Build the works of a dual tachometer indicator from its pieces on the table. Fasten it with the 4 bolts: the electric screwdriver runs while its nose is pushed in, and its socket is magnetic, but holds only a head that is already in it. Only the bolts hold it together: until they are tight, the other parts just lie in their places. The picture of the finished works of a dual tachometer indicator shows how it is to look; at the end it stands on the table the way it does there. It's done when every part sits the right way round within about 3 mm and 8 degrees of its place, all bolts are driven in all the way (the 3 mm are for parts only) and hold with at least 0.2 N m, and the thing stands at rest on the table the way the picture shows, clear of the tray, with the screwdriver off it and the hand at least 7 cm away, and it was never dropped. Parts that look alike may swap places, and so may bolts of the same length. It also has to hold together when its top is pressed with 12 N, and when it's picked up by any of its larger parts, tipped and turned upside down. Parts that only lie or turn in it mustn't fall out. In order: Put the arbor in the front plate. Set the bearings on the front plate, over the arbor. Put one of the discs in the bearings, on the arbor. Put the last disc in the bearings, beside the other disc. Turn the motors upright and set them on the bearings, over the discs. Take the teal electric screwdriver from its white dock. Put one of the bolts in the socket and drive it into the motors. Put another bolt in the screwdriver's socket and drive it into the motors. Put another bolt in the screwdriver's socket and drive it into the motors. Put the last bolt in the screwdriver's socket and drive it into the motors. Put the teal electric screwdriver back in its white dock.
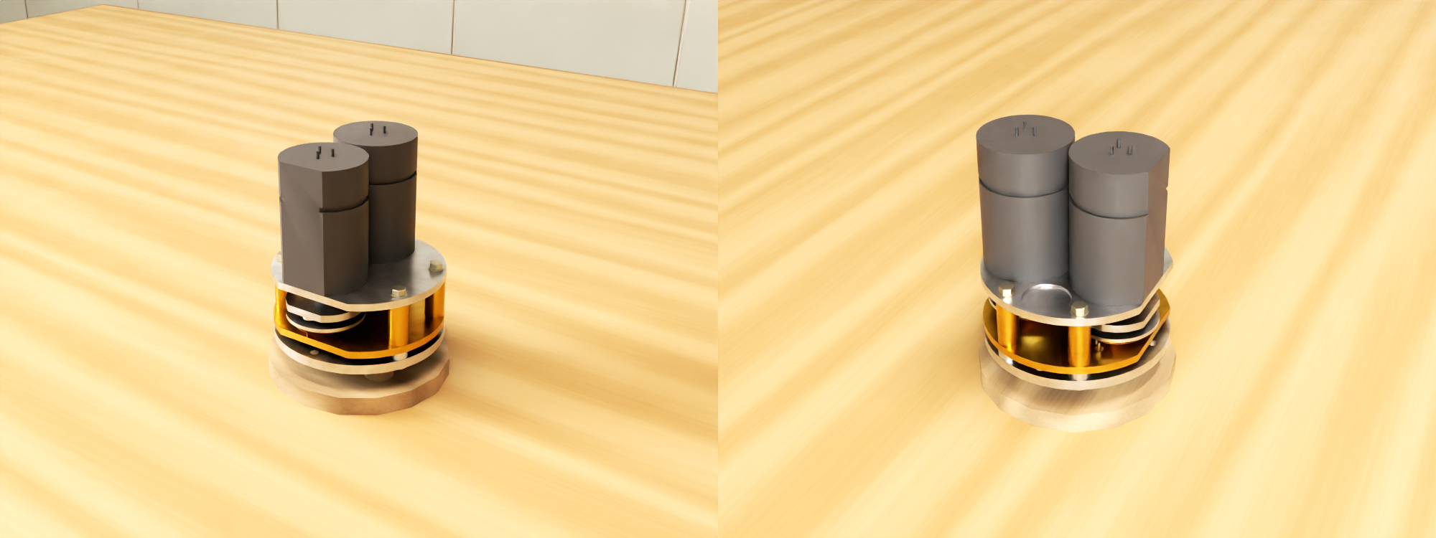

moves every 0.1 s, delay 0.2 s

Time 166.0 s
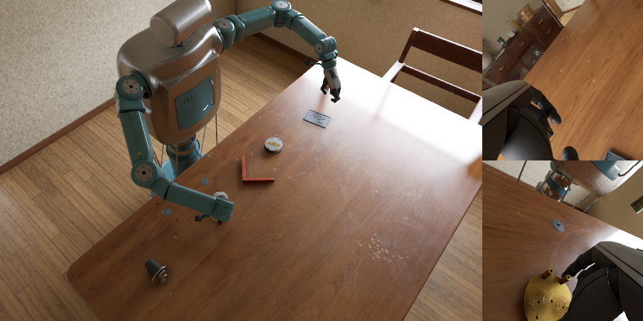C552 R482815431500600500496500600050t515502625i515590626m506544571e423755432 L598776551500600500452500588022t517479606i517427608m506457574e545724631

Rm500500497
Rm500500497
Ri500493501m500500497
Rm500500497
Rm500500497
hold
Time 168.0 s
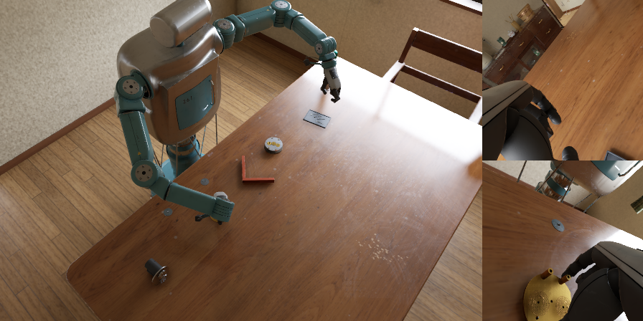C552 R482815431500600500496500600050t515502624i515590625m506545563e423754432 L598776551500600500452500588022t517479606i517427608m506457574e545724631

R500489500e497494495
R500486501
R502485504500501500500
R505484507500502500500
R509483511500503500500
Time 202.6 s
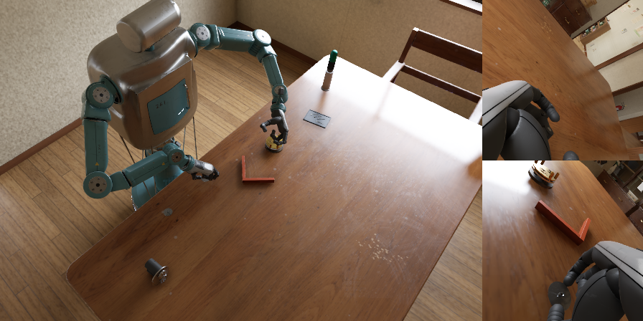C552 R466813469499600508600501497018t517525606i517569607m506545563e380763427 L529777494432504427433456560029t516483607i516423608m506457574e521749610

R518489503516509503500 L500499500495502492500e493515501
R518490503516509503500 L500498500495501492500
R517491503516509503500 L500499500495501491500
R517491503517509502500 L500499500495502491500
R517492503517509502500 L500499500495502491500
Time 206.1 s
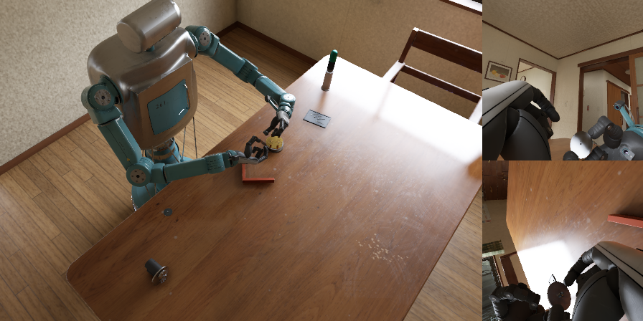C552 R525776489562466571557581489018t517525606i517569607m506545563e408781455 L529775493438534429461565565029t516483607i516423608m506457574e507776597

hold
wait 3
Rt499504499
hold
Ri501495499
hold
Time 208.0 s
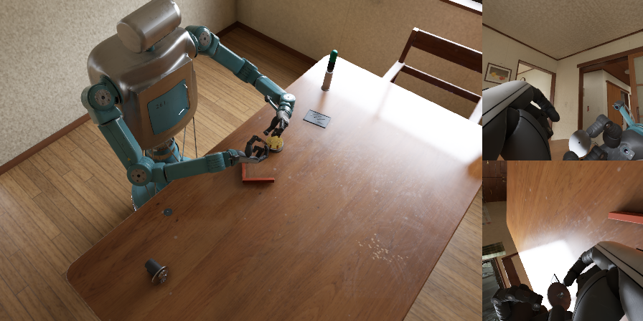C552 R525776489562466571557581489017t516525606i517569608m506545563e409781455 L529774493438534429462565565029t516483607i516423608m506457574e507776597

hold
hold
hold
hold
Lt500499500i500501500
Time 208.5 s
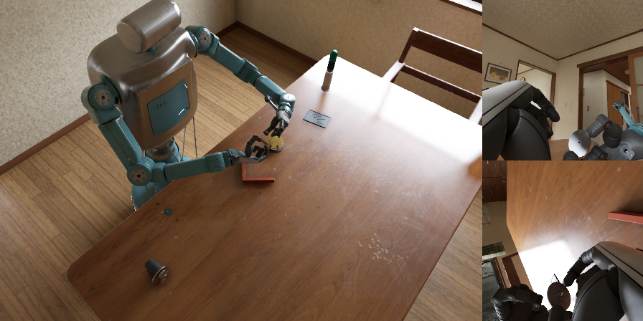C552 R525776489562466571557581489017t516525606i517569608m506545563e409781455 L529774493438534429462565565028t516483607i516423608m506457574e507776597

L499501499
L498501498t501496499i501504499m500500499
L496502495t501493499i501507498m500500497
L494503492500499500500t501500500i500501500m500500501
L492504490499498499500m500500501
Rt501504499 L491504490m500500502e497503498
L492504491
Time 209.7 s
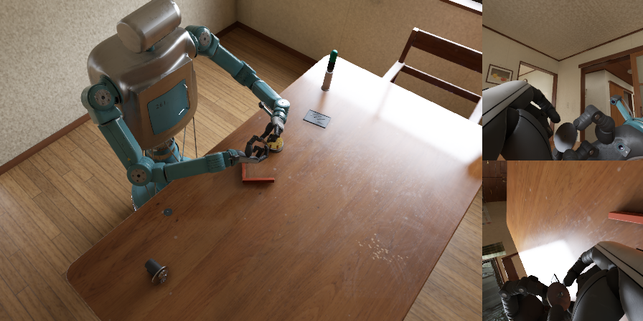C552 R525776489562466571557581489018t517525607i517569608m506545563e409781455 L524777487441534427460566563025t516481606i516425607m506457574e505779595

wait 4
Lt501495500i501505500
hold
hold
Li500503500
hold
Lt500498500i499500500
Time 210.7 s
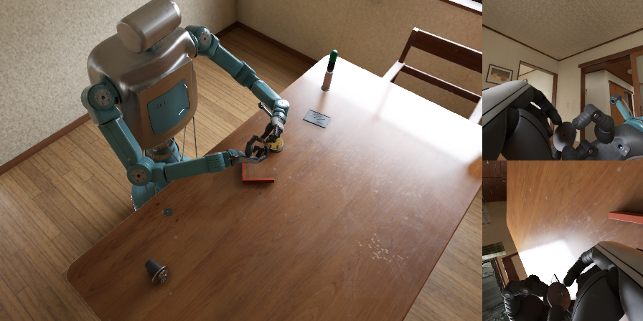C552 R525776489562466571557582489018t517525607i517569608m506545563e409781455 L524777487441534427460566563018t517477606i517430607m506457574e505779595

Lt500501500i500501500m500500499
Lt500499499i501503499m500500497
hold
Lt500498499i501505499m500500497
Lt500497500m500500497
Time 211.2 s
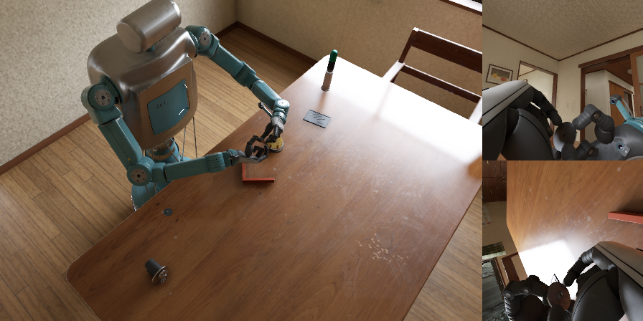C552 R525776489562466571557582489018t516525607i517569608m506545563e409781455 L524777487441534427460566563017t517476606i517431608m506457572e505779595

Lm500500497
Lm500500497
Lt500497499m500500497
Lm500500497
hold
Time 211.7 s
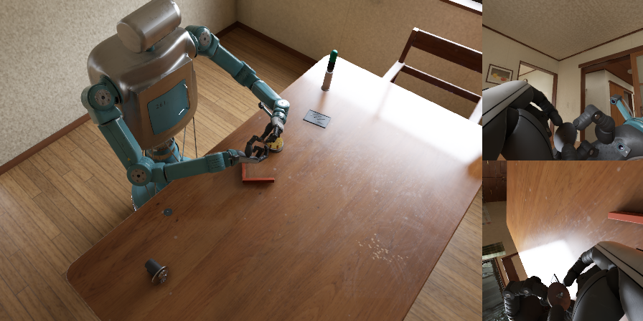C552 R525776489562466571557582489018t516525607i517569608m506545563e408782455 L524777487441534427460566563017t517476607i517431608m506456568e505779595

Lm500499498
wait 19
Rt500503499i500497499
Rt500501500i500499500
Rt500499500i500501500
Rt500498500i500502500
Rt500497500i500503500
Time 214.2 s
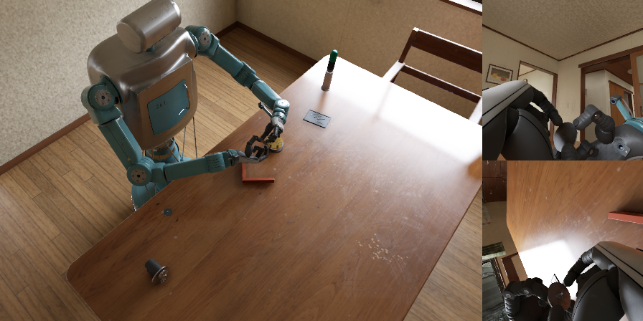C552 R525776489562466571557581489018t516524607i517569608m506545563e409781455 L524777487441534427460566563017t517476607i517431608m506455565e505779595

Rt500496500i500504500m500500502
Rt499494500i499506500m500499506 L500500500
Rm500498507
Rt500497500m500499507
Rm500500506
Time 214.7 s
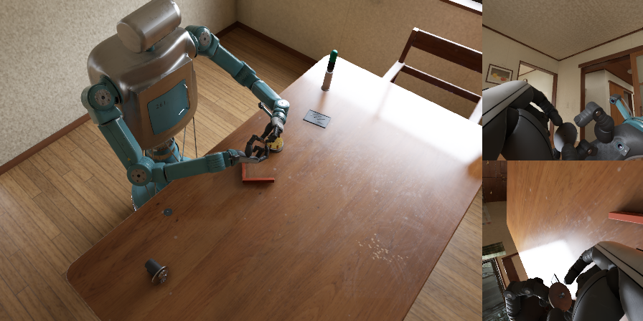C552 R525776489562466571557581489026t516519607i517575608m506544566e409781455 L524777487441534427460566563017t517476607i517431608m506455565e505779595

hold
hold
hold
hold
hold
R500500499
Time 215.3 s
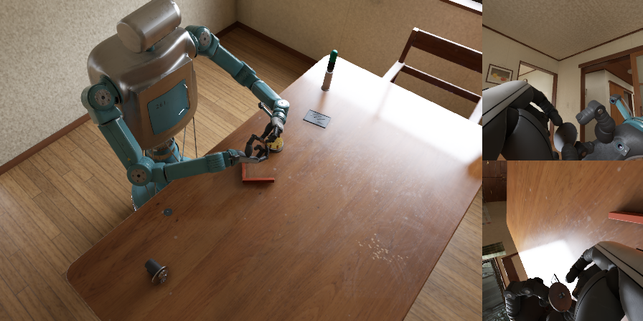C552 R525776489562466571557581489028t516517607i516577608m506544574e409781455 L524777487441534427460566563017t517476607i517431608m506455565e505779595

R499501497
R496503494
R492504491
R487504485498499501500
R483503480495499502500
R479500475491497504500
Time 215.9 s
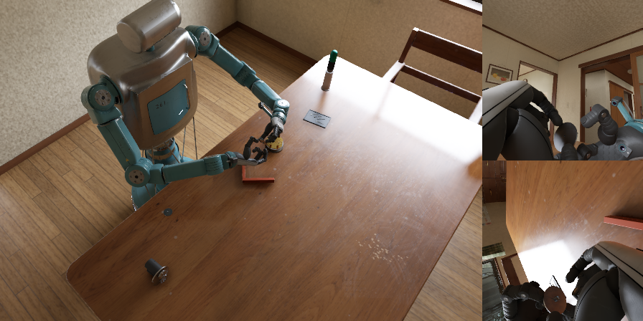C552 R522778485562467571557582489028t516517607i516577608m506544574e405782453 L524777487441534427460566563017t517476607i517431608m506455565e505779595

R476496472486496506500
R473492469480495508500
R471490467476494509500e484470461
R471490467475493510500
R471491468474493510500
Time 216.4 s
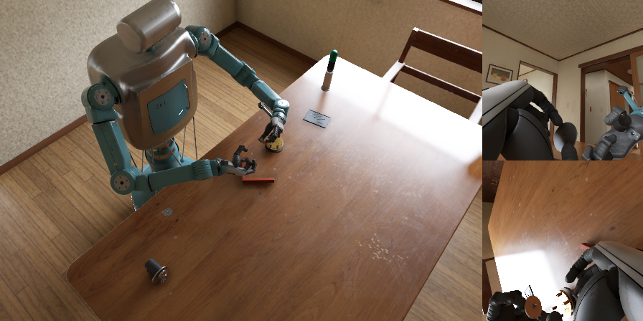C552 R511777472560491580550582472028t516517607i516577608m506544574e398776442 L524777487441534427460566563017t517476607i517431608m506455565e505779595

R471493469474492510500
R471495469474492510500
R472496469474493510500
R473496470474493510500
R474495470474493511500
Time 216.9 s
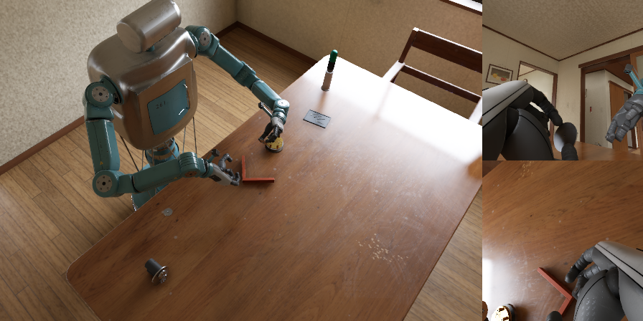C552 R494775454546543578541568439028t516517607i516577608m506544574e391758425 L524777487441534427460566563017t517476607i517431608m506455565e505779595

R473495470475493511500
R472496469475493510500
R472498469474493510500e489478491
R473500471474493511500 Lt501497499
R473503472474493511500
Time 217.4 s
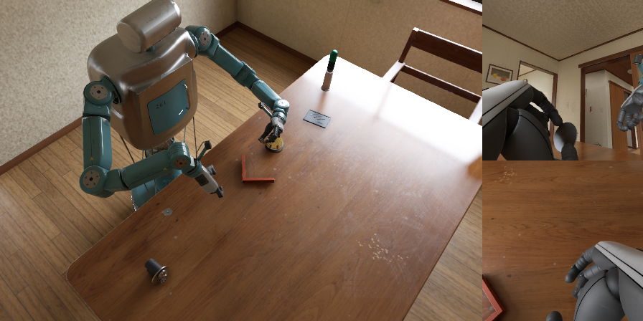C552 R478775437526581553540541418028t516517607i516577608m506544574e386746419 L524777487441534427460566563017t517476607i517431608m506455565e505779595

R473507472474493510500
R473509472475494510500
R475511475478495509500
R479510480482495507500
R485507486487496505500
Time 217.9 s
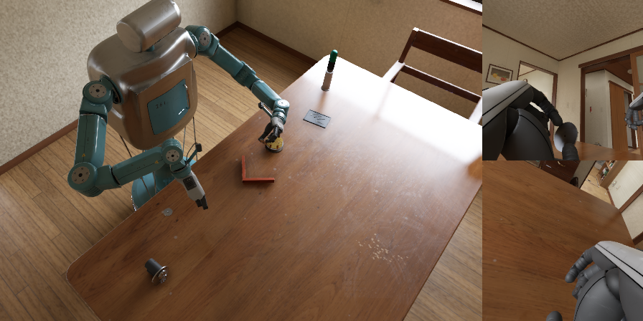C552 R464779421506599514545509411028t516517607i516577608m506544574e379741417 L524777487441534427460566563017t518476607i517431608m506455565e505779595

R490504491491498504500
hold
R499501499
hold
hold
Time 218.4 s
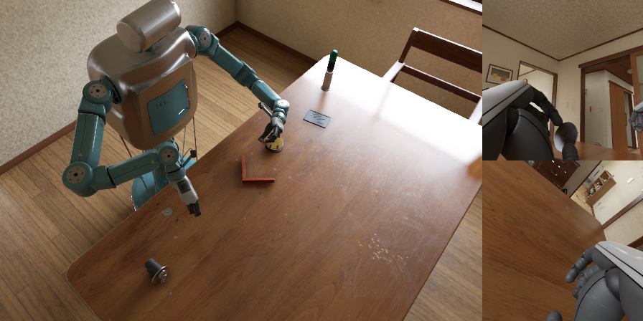C552 R459781416500600500548500412028t516517607i516577608m506544574e377740417 L524777487441534427460566563017t518476607i517431608m506455565e505779595

Lt499497499
hold
B500499500
Lt500497499 B500494500
B500485500
B500474500
B500463500
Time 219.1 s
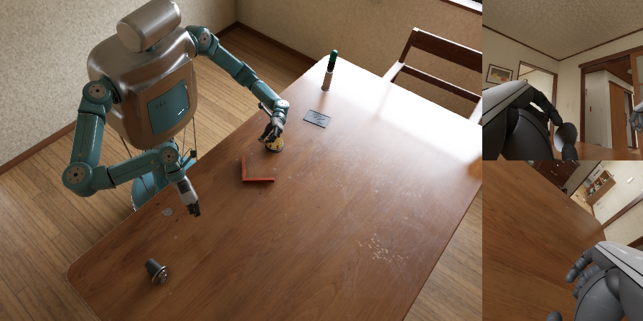C552 R458781415500600500548500412028t516517607i516577608m506544574e375740415 L523777486441534427460566563017t517476607i517431608m506455565e503779593

B500454500
R499500499 B500447500
B500441500
B500437500
B500434500
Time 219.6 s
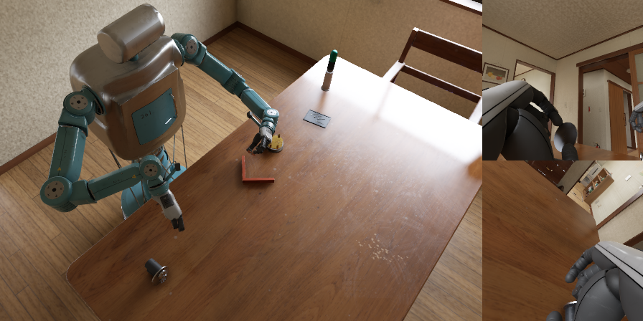C552 R443781397500600500548500412028t516517607i516577608m506544574e358740395 L508777468441534427460566563017t517476607i517431608m506455565e486779573

B500433500
B500433501
B500435501
B500440500
B500446500
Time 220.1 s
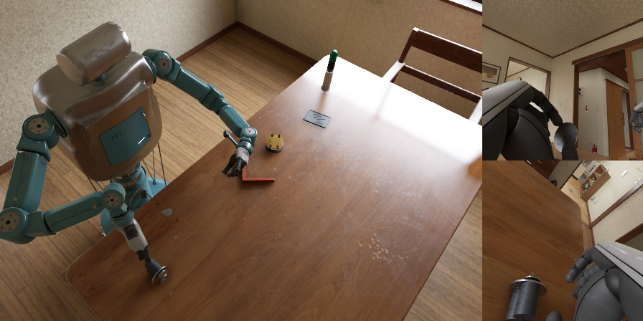C552 R419781370500600500548500412028t516517607i516577608m506544574e334740368 L484777441441534427460566563017t517476607i517431608m506455565e462779546

B500452500
B500460500
B500470500
B500480500
B500491500
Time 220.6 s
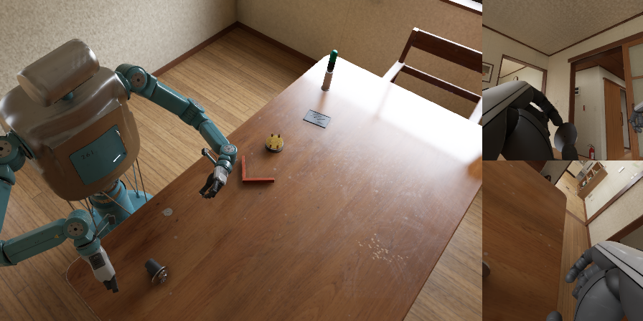C552 R401782350500600500548500412028t516517607i516577608m506544574e318740350 L466777420441534427460566563017t517476607i517431608m506455565e446779528

hold
hold
hold
hold
hold
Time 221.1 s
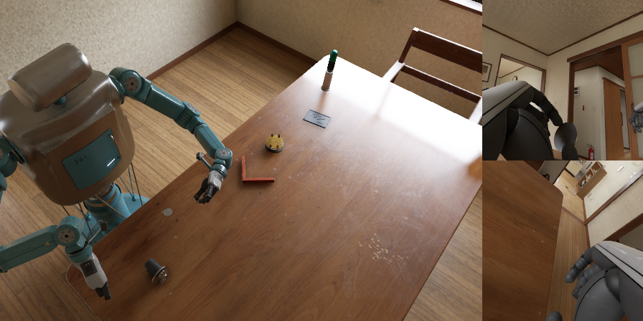C552 R399781348500600500548500412028t516517607i516577608m506544574e317740348 L464777418441534427460566563017t517476607i517431608m506455565e444779526

hold
hold
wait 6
L502501503501499500500
L506502507503497500500
L511503514505495500500
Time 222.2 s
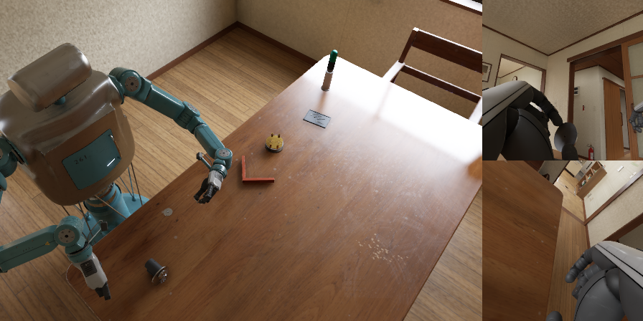C552 R399781347500600500548500412028t516517607i516577608m506544574e317740348 L464777418441534427460566564017t517476607i517431608m506455565e444778526

L516505521508493500500
L521506527510490501500
L525507531512488501500
L527507534513488501500e507472537
L527507534513488500500
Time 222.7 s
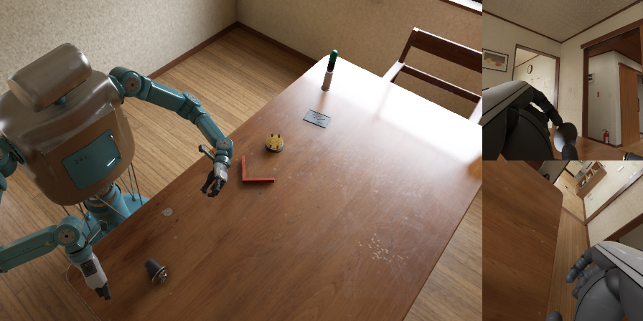C552 R399781347500600500548500412028t516517607i516577608m506544574e317740348 L474781430452545425450556566017t517476607i517431608m506455565e446772540

L527507534513487500500
L527507534513487501500
L527507535513488501500
L527508534514488500500
L526509533514488500500
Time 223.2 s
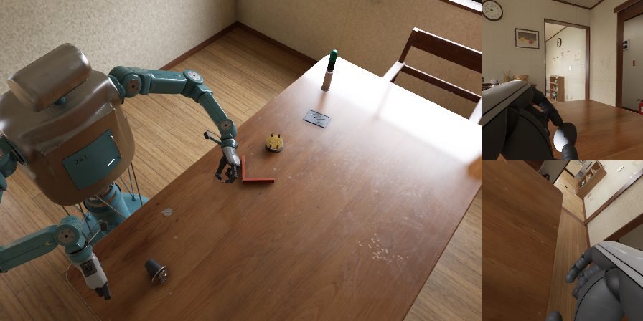C552 R399781347500600500548500412028t516517607i516577608m506544574e317740348 L488785448467562429434540564017t517476607i517431608m506455565e448755556

L525509532513487501500
L526509532513487501500
L527508533514488500500
L527508533514488500500
L527508533513487501500
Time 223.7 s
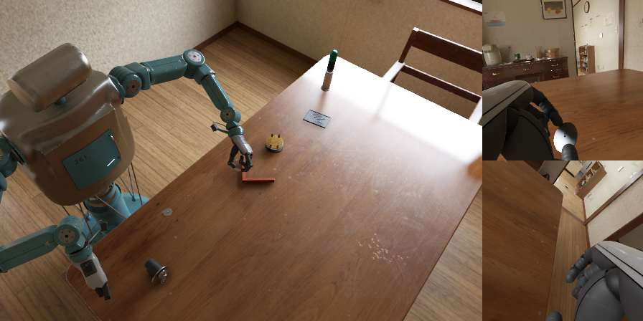C552 R399781347500600500548500412028t516517607i516577608m506544574e317741348 L503790465482578440421524556017t517476607i517431608m506455565e452736562

L527508532513487501500
L527508532513487501500
L527508533514487500500
L527507533514487500500
L528507533513487500500
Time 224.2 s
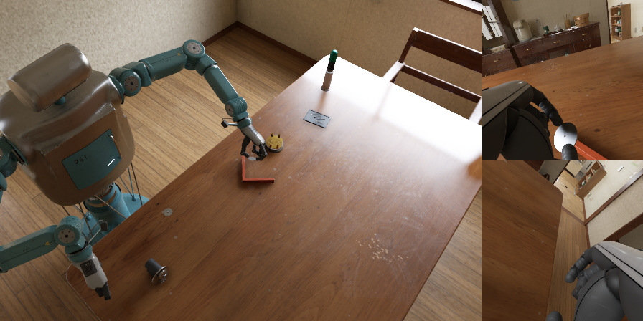C552 R399781347500600500548500412028t516517607i516577608m506544574e317741348 L517795483492590457409511540017t517476607i517431608m506455565e452729563

L527508533513487501500
L527509533514487501500
L527509531514488500500
L528510530514488500500e507512489
L528510530513487500500
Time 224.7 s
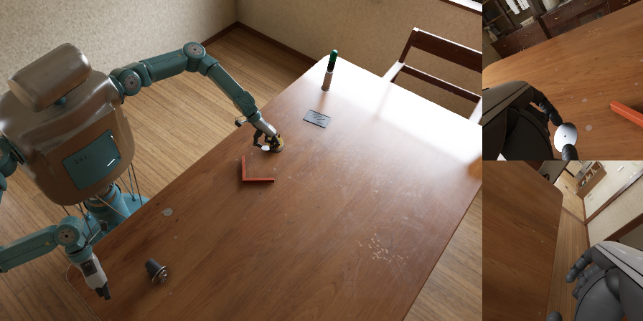C552 R399781347500600500548500412028t516517607i516577608m506544574e317741348 L531799501499598478402503520017t517476607i517431608m506455565e454733560

L526509528512488500500
L522509525511490500500
L516507518508493500500
L510504512506495500500
L505501506
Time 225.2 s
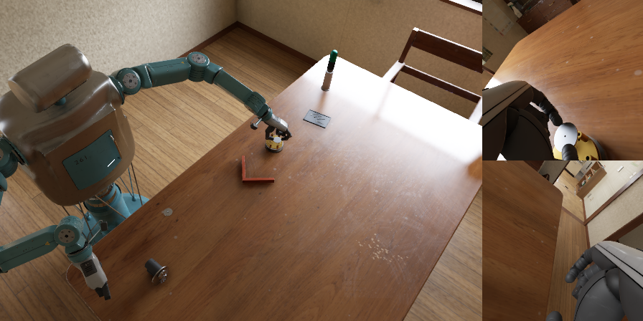C552 R399781347500600500548500412028t516517607i516577608m506544574e317741348 L543804515500600497400500502017t517476607i517431608m506455565e457739553

L502500502
hold
hold
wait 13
L501503500
L501506500498500500500
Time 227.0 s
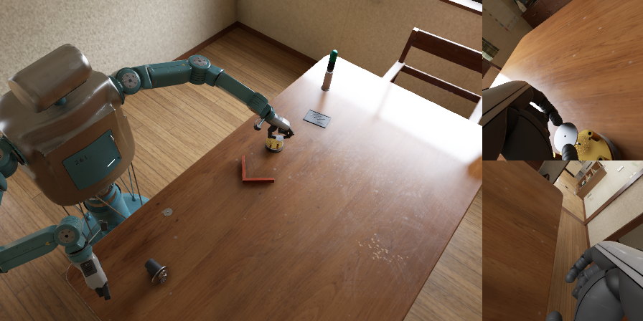C552 R399781347500600500548500412028t516517607i516577608m506544574e317741348 L544804517500600500400500500017t517476607i517431608m506455565e458740552

L500510500497500500500
L500510501497500500500
L500508501497500500500
L500506500
L500503500
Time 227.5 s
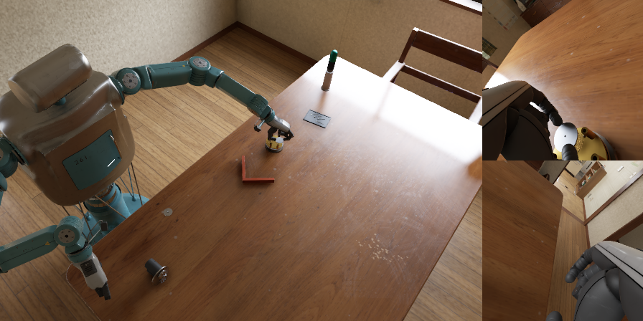C552 R399781347500600500548500412028t516517607i516577608m506544574e317741348 L545808517500600496400500500017t517476607i517431608m506455565e458742552

hold
hold
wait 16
L500501500500499501500
L500502500500497501500
L499502500500497500500
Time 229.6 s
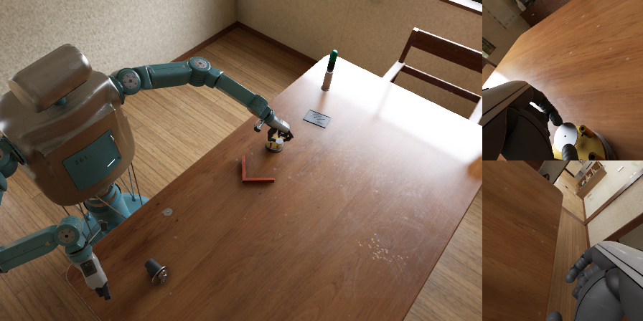C552 R399781347500600500548500412028t516517607i516577608m506544574e317741348 L545809517500600496400500499017t517476607i517431608m506455565e458742552

L499502500
hold
hold
L500501500
hold
hold
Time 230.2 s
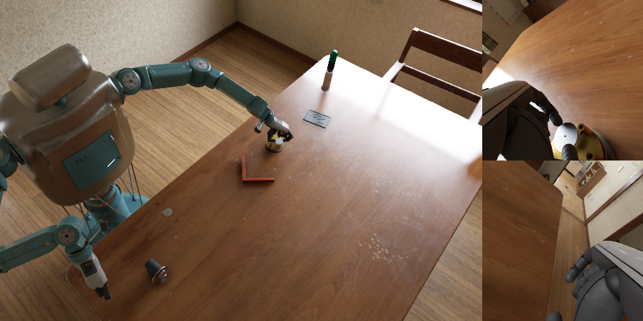C552 R399781347500600500548500412028t516517607i516577608m506544574e317741348 L544810517500600496400500496017t517476607i517431608m506455565e458742551

hold
L500501500
Lt500496498i500505498
hold
L500501500
